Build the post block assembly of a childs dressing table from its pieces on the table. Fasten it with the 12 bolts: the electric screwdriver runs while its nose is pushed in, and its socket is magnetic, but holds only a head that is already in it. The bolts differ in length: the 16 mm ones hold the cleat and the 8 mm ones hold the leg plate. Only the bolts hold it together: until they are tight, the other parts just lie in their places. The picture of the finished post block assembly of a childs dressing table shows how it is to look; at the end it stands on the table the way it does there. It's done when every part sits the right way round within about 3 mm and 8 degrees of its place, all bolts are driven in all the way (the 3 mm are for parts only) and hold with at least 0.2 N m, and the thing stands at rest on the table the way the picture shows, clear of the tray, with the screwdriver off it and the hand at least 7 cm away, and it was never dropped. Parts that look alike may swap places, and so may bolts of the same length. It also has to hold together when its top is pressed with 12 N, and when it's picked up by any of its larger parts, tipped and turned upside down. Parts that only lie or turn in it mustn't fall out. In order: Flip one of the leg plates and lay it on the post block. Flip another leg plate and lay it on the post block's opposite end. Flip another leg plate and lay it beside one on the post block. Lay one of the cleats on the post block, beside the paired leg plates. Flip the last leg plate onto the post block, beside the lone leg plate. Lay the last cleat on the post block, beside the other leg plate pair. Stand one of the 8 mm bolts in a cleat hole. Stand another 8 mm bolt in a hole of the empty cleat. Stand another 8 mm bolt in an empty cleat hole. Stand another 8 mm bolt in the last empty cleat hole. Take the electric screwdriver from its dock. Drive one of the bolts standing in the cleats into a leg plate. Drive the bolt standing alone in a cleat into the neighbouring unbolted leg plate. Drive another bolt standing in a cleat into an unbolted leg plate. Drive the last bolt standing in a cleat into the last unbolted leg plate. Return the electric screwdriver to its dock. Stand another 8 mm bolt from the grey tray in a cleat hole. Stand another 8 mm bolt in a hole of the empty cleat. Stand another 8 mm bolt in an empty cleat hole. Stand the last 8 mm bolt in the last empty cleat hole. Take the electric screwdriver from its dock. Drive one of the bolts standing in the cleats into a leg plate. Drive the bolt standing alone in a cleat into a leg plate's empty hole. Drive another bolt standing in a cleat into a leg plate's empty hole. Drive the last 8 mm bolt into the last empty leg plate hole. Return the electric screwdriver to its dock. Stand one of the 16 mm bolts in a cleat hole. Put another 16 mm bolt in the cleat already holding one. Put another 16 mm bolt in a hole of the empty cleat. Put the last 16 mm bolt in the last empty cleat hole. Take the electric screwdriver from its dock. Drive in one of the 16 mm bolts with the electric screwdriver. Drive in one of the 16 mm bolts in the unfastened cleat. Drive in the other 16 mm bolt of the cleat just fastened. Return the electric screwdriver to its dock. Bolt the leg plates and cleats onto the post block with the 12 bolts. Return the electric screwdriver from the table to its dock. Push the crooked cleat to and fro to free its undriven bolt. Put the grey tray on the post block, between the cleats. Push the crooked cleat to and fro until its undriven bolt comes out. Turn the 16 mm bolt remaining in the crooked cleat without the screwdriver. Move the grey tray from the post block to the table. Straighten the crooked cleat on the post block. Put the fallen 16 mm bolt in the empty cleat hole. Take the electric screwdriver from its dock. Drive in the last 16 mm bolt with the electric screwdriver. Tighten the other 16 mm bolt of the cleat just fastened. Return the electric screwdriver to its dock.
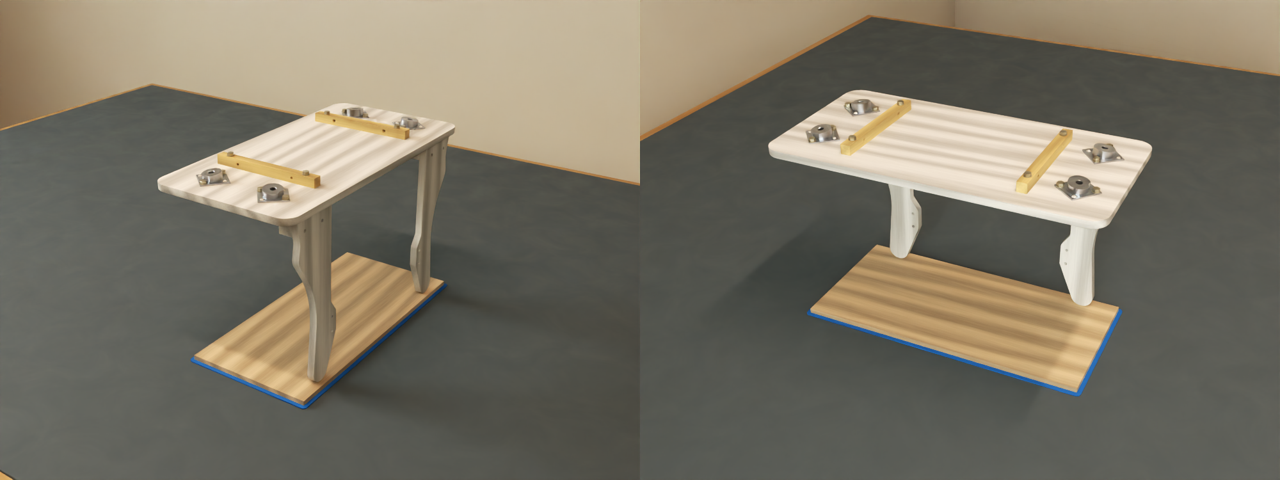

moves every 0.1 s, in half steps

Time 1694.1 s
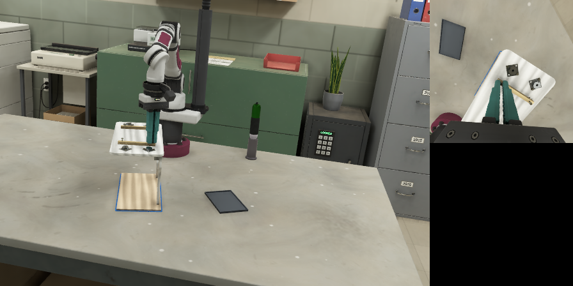C519 R462616586499600499417499445005

R500500500500472500500
R500500500500470500500
R500500500500476500500
hold
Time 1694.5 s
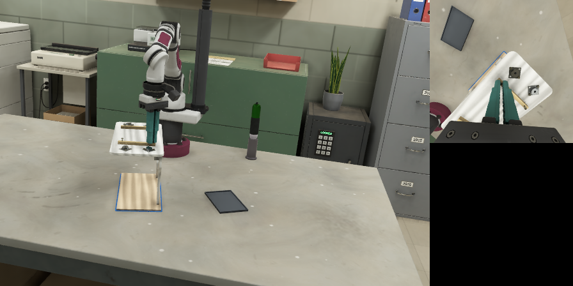C519 R462616586499600500431499428005

hold
hold
hold
hold
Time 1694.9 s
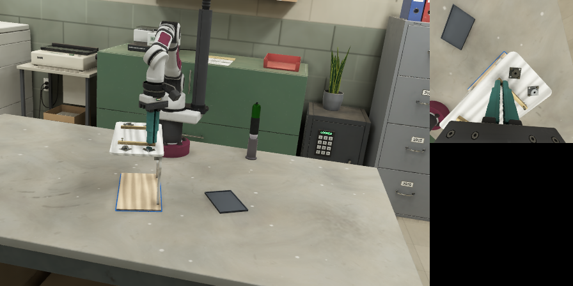C519 R462616586499600500432499427005

hold
hold
hold
hold
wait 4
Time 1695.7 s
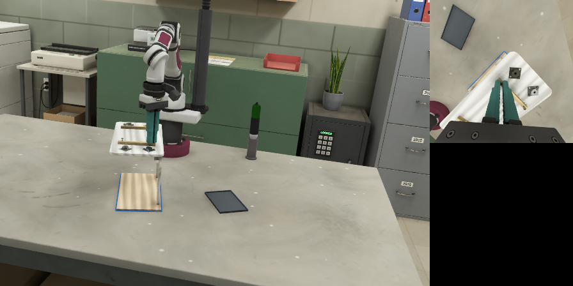C519 R462616586499600500432499427005

hold
hold
hold
hold
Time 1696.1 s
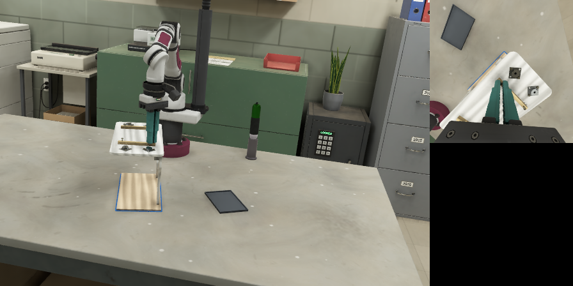C519 R462616586499600500432499427005

hold
hold
hold
hold
hold
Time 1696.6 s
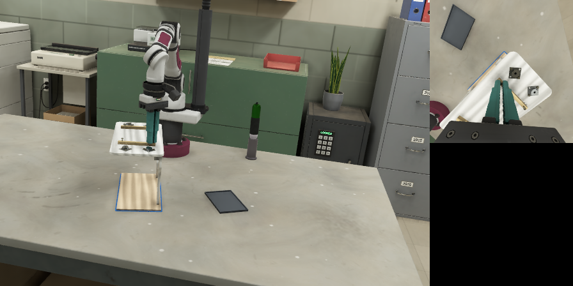C519 R462616586499600500432499427005

hold
hold
hold
hold
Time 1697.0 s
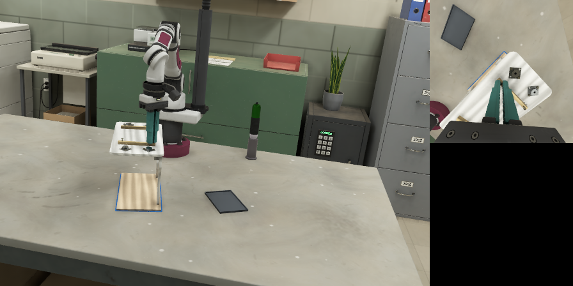C519 R462616586499600500432499427005

hold
hold
hold
hold
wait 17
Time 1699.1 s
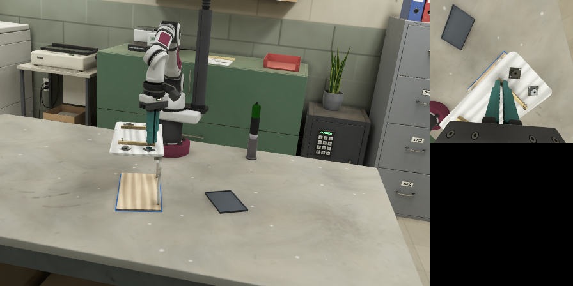C519 R462616586499600500432499427005

hold
hold
hold
hold
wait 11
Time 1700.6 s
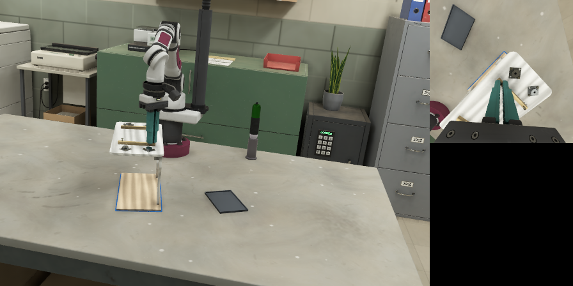C519 R462616586499600500432499427005

hold
hold
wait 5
R500504500
R500510500
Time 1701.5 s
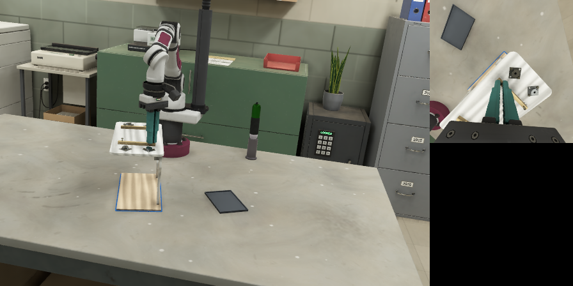C519 R462616586499600500432499427005

R500516500
R500518500
R500520500
hold
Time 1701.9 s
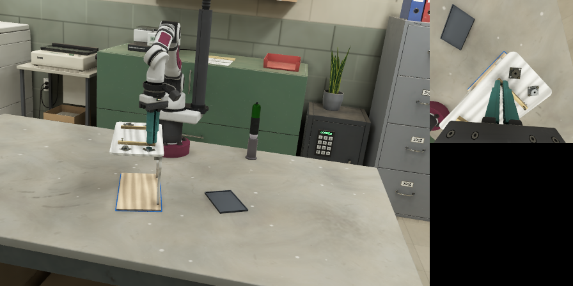C519 R462616586499600499432499427005

R500520500500492500500
R500520500500482500500
R500522500502474499500
R500522500502470499500
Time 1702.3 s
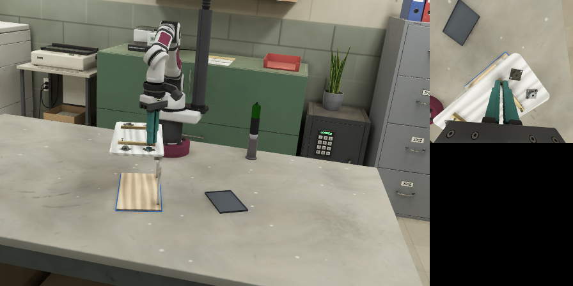C519 R462616586499600499440499420005

R498522501500470500500
R498520501500470500500
R498520501501470502500
R498522501503470500500
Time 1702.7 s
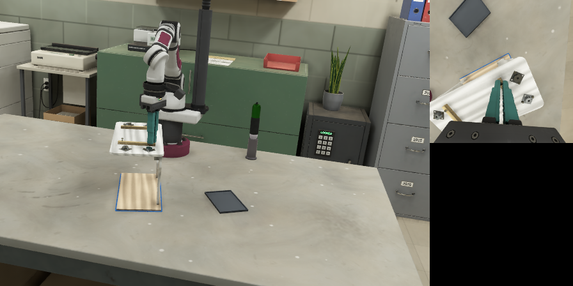C519 R462616586500600499458499409005

R498522501503470500500
R498522501501470502500
R498522501500470500500
R500522500500470500500
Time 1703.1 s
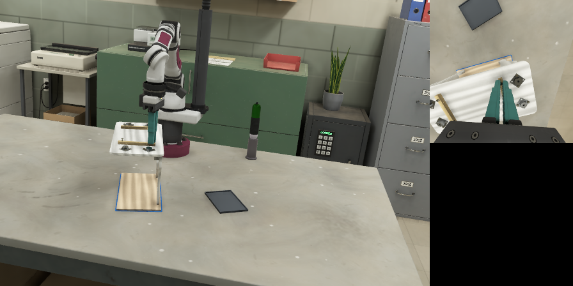C519 R462616586500600499480499402004

R500522500503470500500
R500522500503468500500
R500522500500468500500
R498520501500468500500
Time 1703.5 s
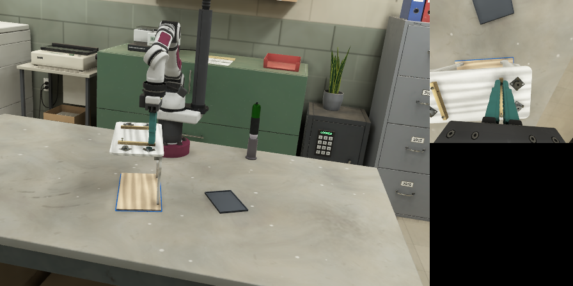C519 R462616586500600499501499400005

R498522501500470500500
R500522500503470500500
R500522500503470500500
R500524500500468500500
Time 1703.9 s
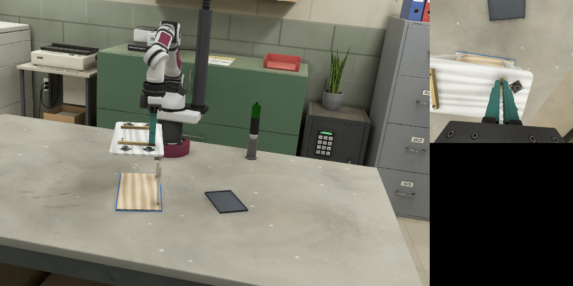C519 R462616586500600500521500402005

R500524500500468500500
R499524498503470500500
R499524498503470500500
R499524498500470500500
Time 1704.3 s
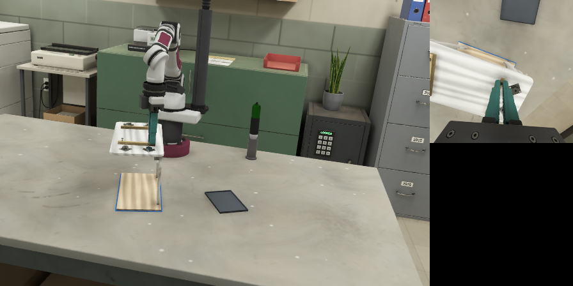C519 R462616586500600500541500409005

R499524498500476500500
R500524500500488500500
hold
hold
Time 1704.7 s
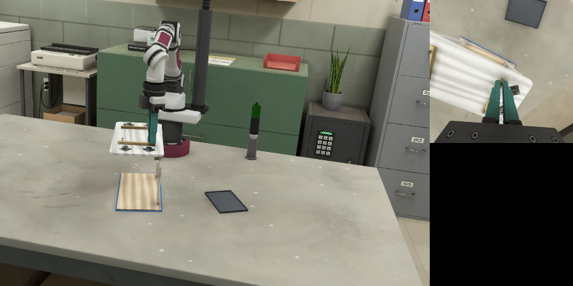C519 R462616586500600500548500412005

hold
hold
hold
hold
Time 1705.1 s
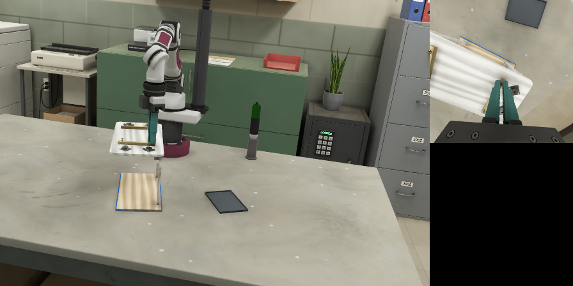C519 R462616586500600500548500412005

hold
hold
hold
hold
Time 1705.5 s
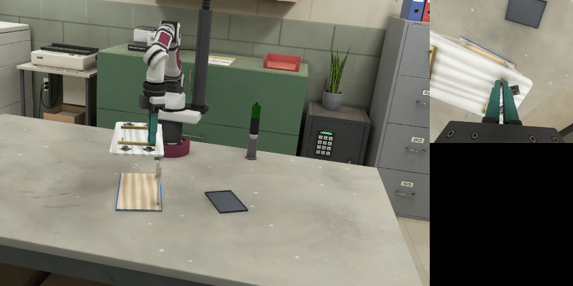C519 R462616586500600500548500412005

hold
hold
hold
hold
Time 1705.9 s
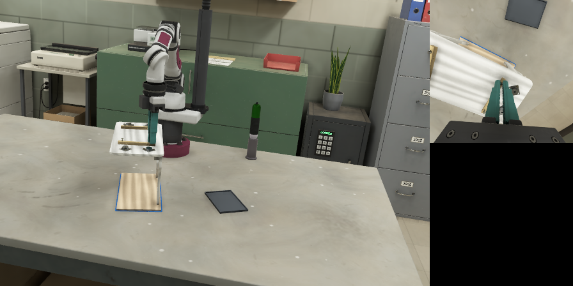C519 R462616586500600500548500412005

hold
hold
hold
hold
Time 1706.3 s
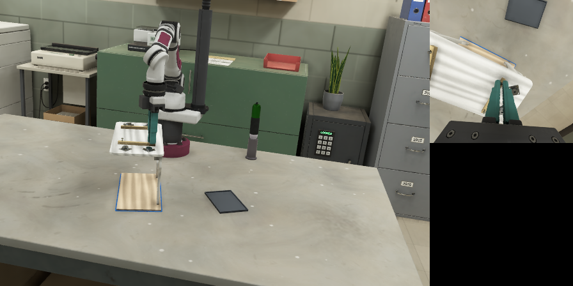C519 R462616586500600500548500412005

hold
hold
hold
hold
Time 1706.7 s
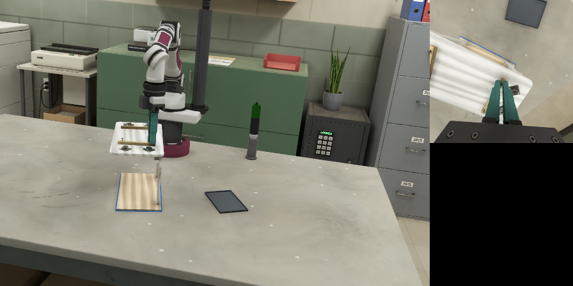C519 R462616586500600500548500412005

hold
hold
hold
hold
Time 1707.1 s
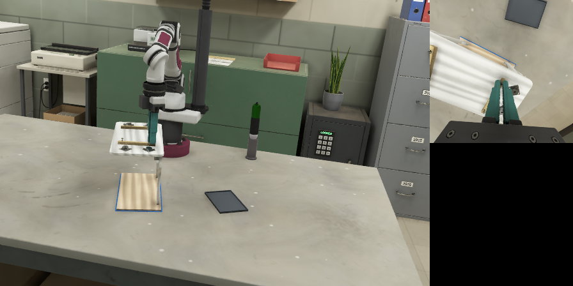C519 R462616586500600500548500412005

hold
hold
hold
hold
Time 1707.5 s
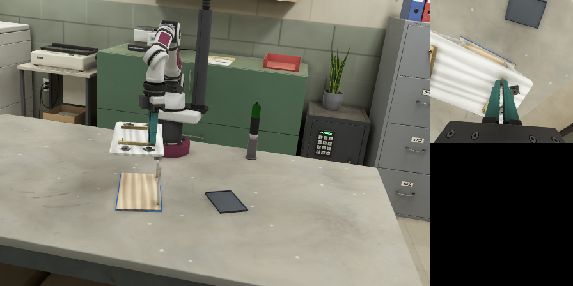C519 R462616586500600500548500412005

hold
hold
hold
hold
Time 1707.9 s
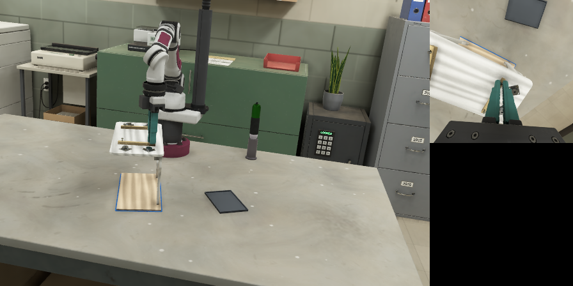C519 R462616586500600500548500412005

hold
hold
hold
hold
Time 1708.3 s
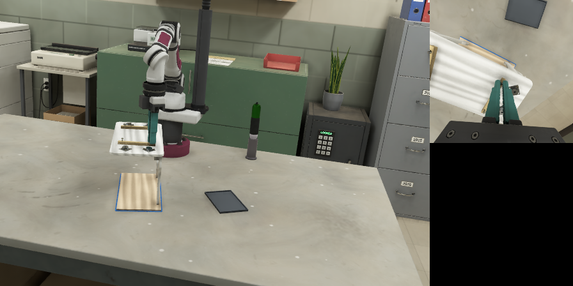C519 R462616586500600500548500412005

hold
hold
hold
hold
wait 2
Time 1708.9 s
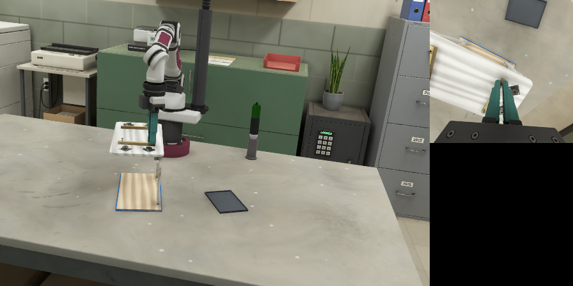C519 R462616586500600500548500412005

hold
hold
hold
hold
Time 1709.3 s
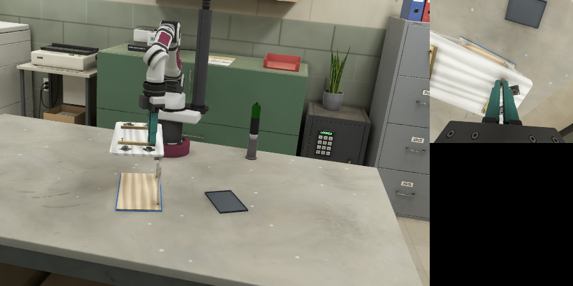C519 R462616586500600500548500412005

hold
hold
hold
hold
